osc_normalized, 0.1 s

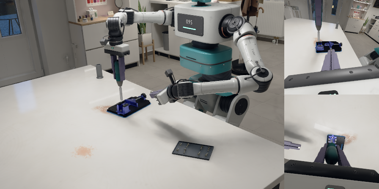R 543 -52 206, 0 0 -100, 26 -97 0, 35. L 451 103 138, 0 -92 -38, -95 -11 28, 3. Base. Camera 1173 1240 703, -46 -80 -38, -85 52 -6

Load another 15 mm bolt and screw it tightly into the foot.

[-0.073, 0.064, 0.083, 0.000, 0.000, 0.000, 0.61, -0.002, -0.074, 0.028, -0.082, -0.115, -0.029, 1.00, 0.000, 0.000, 0.000]
